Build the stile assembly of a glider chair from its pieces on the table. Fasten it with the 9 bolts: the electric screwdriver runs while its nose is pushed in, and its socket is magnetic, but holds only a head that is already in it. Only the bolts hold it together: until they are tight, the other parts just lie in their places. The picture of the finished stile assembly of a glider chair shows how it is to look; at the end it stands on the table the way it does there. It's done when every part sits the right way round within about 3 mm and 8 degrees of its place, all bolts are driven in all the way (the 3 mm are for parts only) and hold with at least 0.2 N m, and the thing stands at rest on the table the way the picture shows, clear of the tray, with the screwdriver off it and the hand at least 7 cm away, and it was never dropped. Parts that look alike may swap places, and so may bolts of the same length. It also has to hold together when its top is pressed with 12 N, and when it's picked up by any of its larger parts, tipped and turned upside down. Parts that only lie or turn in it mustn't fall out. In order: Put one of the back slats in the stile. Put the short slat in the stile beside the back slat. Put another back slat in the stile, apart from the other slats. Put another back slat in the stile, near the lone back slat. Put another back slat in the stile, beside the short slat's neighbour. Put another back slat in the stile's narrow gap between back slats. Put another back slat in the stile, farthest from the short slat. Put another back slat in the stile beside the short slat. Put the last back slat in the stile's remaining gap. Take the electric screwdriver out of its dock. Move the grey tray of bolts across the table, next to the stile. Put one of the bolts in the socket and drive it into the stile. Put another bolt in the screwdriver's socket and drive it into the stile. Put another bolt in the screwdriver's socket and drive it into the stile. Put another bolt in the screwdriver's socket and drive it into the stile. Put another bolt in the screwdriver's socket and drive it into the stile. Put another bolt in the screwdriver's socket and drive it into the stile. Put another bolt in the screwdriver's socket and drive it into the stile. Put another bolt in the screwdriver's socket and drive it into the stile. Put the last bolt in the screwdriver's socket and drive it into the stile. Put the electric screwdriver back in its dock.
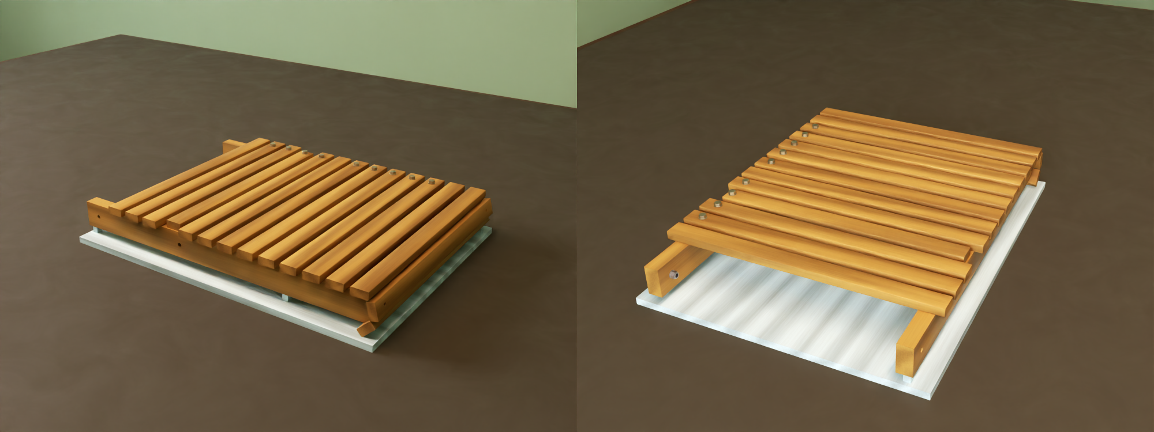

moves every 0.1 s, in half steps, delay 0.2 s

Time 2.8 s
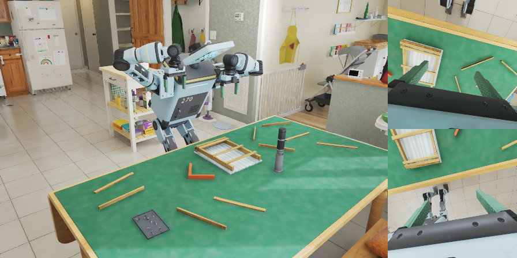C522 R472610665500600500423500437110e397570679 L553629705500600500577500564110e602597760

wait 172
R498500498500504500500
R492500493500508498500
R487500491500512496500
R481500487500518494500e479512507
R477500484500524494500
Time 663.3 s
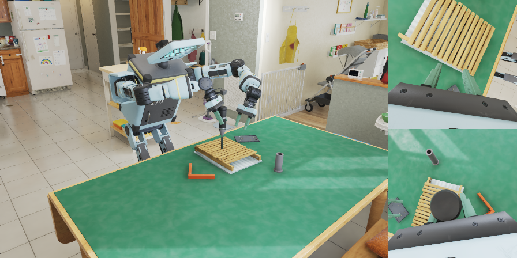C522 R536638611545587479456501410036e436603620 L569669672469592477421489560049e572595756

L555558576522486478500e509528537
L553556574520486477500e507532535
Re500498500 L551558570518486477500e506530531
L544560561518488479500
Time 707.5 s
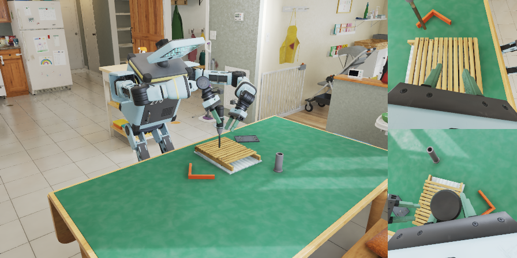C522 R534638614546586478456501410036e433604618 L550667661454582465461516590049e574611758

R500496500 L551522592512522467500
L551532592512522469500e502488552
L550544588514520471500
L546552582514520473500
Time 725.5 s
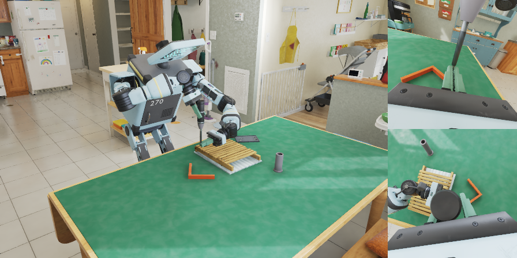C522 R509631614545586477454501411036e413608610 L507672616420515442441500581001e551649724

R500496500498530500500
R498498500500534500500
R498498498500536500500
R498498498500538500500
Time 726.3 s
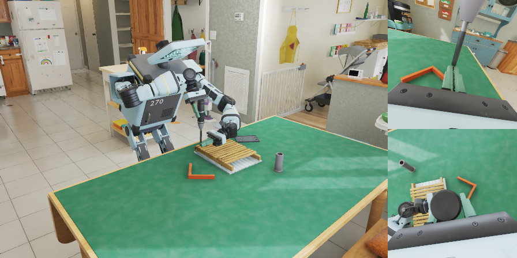C522 R508631614530586459419500441036e421604613 L507672616420515442441500581001e551649724

R496498500500536500500e523480512
R498498500500536500500e523468516 Le502498500
R498498500500536500500e523464518
R498494500500536500500e521462518 L500494500e498494500
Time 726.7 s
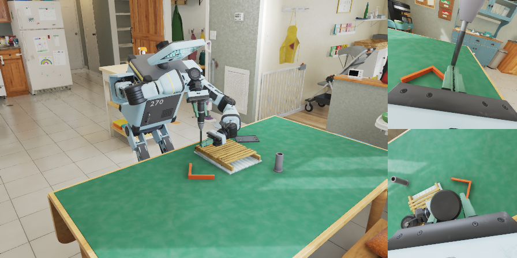C522 R508631613518586452406500465036e426601615 L507672616420515442441500581001e551650724

R496504500500536500500e523468520
R496502500500536500500e523470520
R498492502498536500500e522468522
R498496502500532500500e520470522
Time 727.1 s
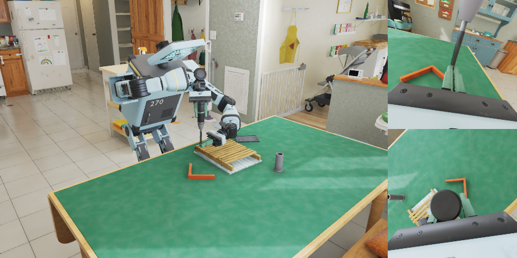C522 R507631613504586449400500492036e431594619 L507673616420515442441499581001e551650724

R498506502500526500500e517478519
hold
R500496500500504500500
hold
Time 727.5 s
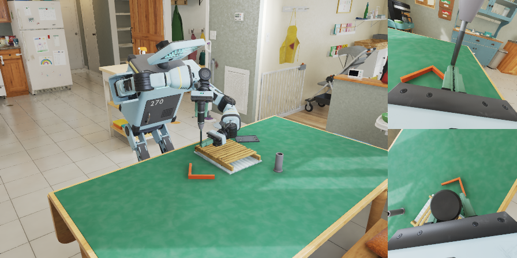C522 R507631613493586449401500514036e436588624 L507672616420515442441500581001e551650724

hold
R500500502
hold
R500498500
R502498498e500488504
R504498498
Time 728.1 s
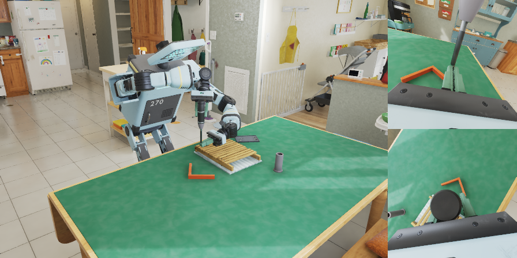C522 R507631613493586449401500514036e436588624 L507672616420515442441500581001e551650724

R504498504e501484508
R502500506 L500502500
R498496506
R494496504
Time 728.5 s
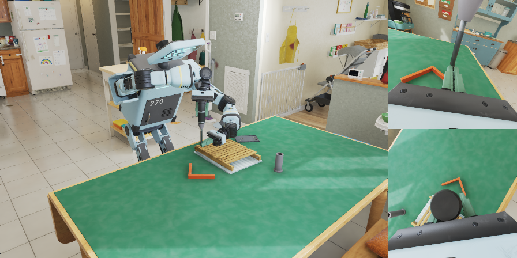C522 R508631613493586449401500514036e436586625 L507672616420515442441500581001e551649724

R494498500
R496498498
R498496496 L500500502
R500496496
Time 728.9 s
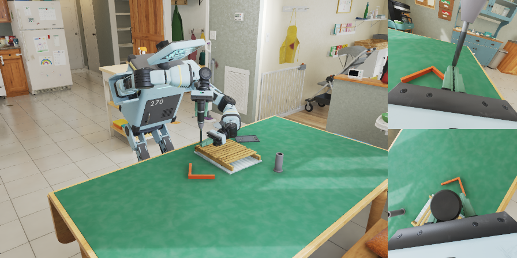C522 R507631614493586449401500514036e435585625 L507672616420515442441500581001e551650723

R502498496
R504498500
R504498502
R502498504
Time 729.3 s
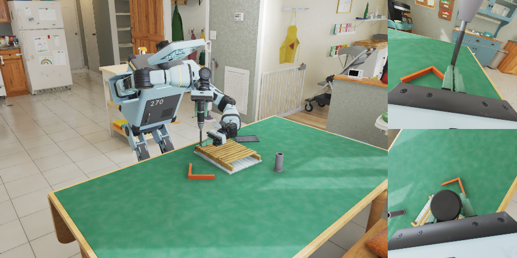C522 R507631613493586449401500514036e435585625 L507672616420515442441500581001e551650724

R500498504
R498498504
hold
R498498502
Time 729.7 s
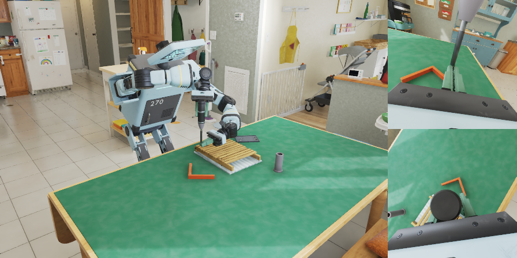C522 R507631613493586449401500514036e436585625 L507672616420515442441500581001e551650724

R496498500
hold
R500498498
R502498500500496500500
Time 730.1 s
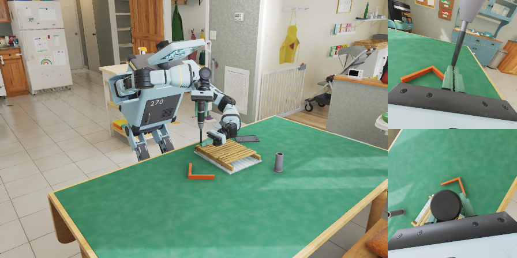C522 R507631613493586449401500514036e435585625 L507672616420515442441500581001e551650724

R504498502500488500500
R502496502500478500500
R502496500500472500500
R502496500500468498500
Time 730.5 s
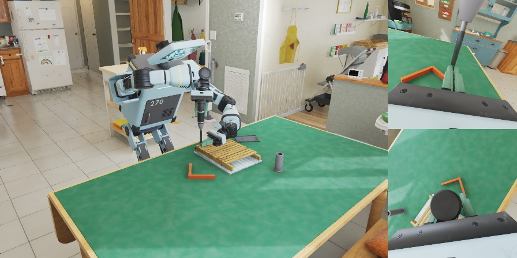C522 R507631613496586449400500508036e434585624 L507672616420515442441500581001e551650724

R502498502500464500500
R500498502500462500500
R502498500500464500500
R502498500500464500500
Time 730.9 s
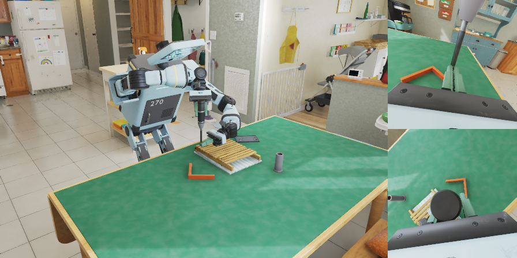C522 R508631613507586450401500487036e429585621 L507672616420515442441500581001e551650724

R502498500500464500500
R502498502500464500500
R502498502500464500500
R502498502500464500500
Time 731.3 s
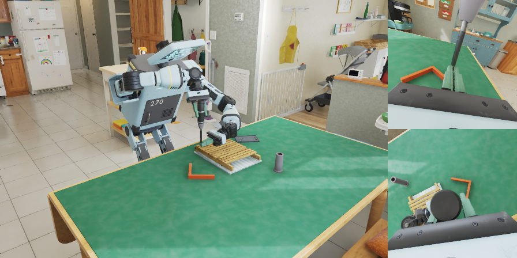C522 R508631613521586453408500460036e423586618 L507672616420515442441500581001e551650724

R500498502500464500500
R500498502500464500500
R502498502500464500500
R502498502500464500500
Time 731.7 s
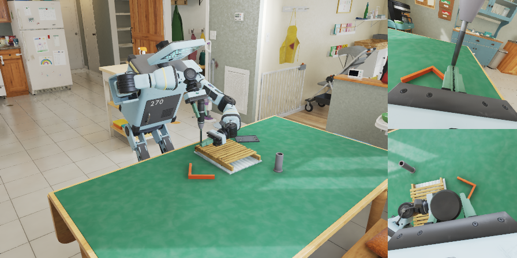C522 R508631614534586462425500434036e415589614 L507672616420515442441500581001e551650724

R502498504500464498500
R500498502500466498500
R500496502500470500500
R500498500500482500500
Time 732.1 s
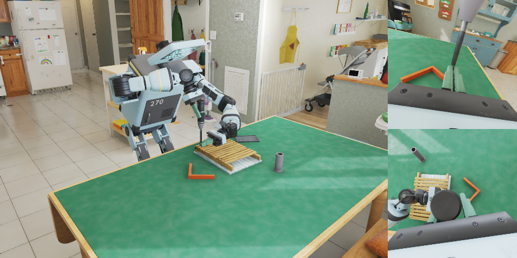C522 R509631614543586473446501416036e410593612 L507672616420515442441500581001e551650724

R500498502
hold
hold
hold
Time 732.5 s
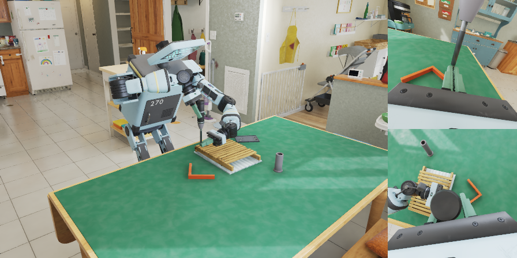C522 R509631614546586478455501411036e409594611 L507672616420515442441500581001e551650724

hold
R500496500
hold
R500496500500498500500
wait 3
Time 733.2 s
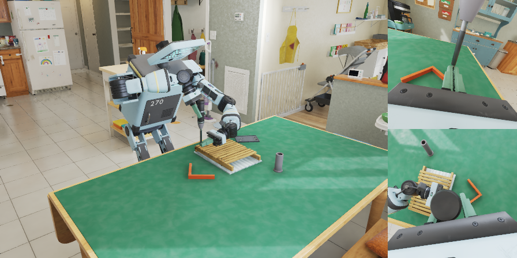C522 R509630614546586478456501410036e409594611 L507672616420515442441500581001e551650724

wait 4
R500494502
R498490502
R498480500
R500470500
R502458502
R500448504 L500500500
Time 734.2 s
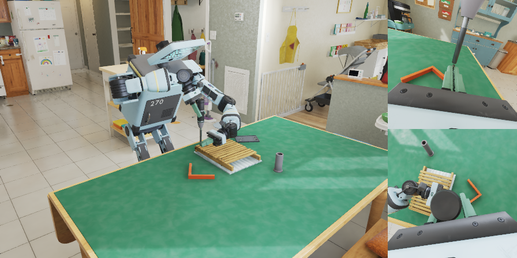C522 R509629614546586478456501410036e409593612 L507672616420515442441500581001e551650724

R500452502
R500464502
R500480502
hold
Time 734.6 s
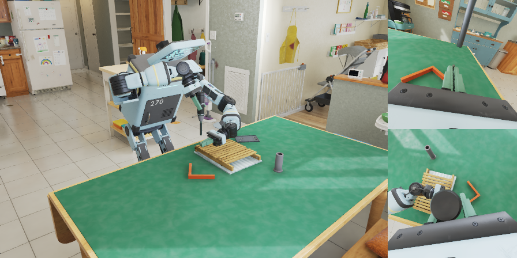C522 R509619614546586478456501410036e410588613 L507672616420515442441500581001e551650724

hold
hold
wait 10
R500502500
R500516500
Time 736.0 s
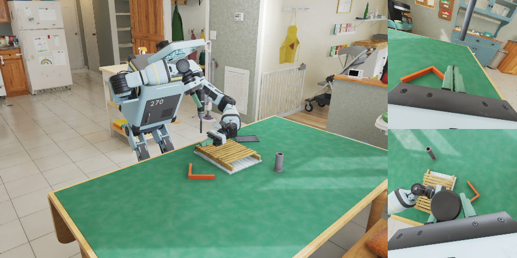C522 R509617615546586478456501410036e410588613 L507672616420515442441500581001e551650724

R500534500
R500546498
R500546500
R500530502
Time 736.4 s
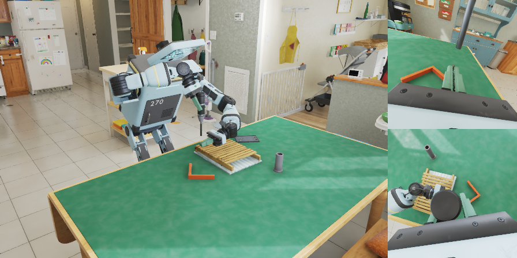C522 R509622614546586478456501410036e410590613 L507672616420515442441500581001e551650724

R498514502
hold
hold
hold
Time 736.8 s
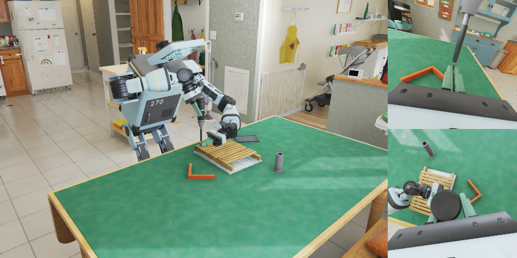C522 R509629614546586478456501410036e409593611 L507672616420515442441500581001e551650724

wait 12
R498500500
R496504500
R496504498
R498502500
R500500500
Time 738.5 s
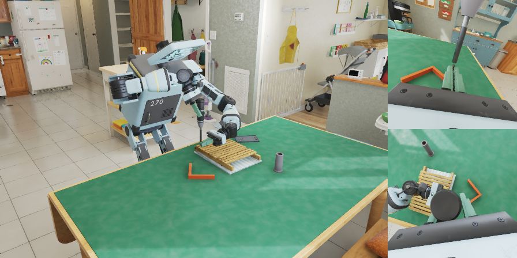C522 R509629614546586478456501410036e409594611 L507672616420515442441500581001e551650724

hold
R500500502
R502500502
R502498502
R502498502
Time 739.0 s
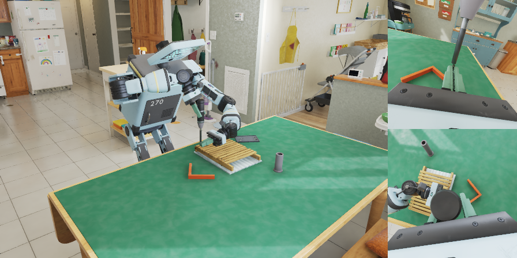C522 R509630614546586478456501410036e409594611 L507672616420515442441500581001e551650724

R502498502
R504498502
hold
R500500500
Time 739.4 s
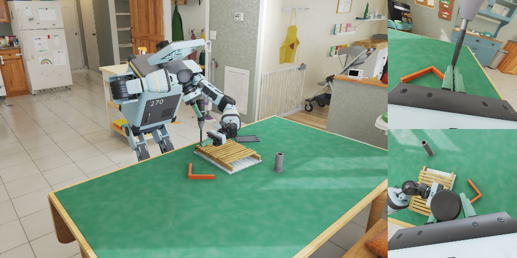C522 R509630614546586478456501410036e409594611 L507672616420515442441500581001e551650724

R496500498
hold
R496498500
R496498500
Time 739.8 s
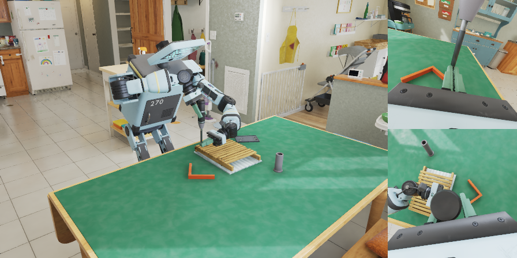C522 R510631614546586478456501410036e409594611 L507672616420515442441500581001e551650724

R496498500
R498500502
R500500504
R502500504
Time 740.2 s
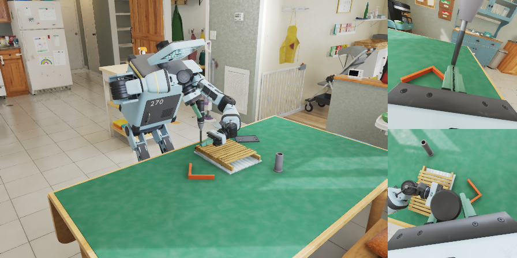C522 R509631614546586478456501410036e409595611 L507672616420515442441500581001e551650724

hold
R502498502
hold
R500500500
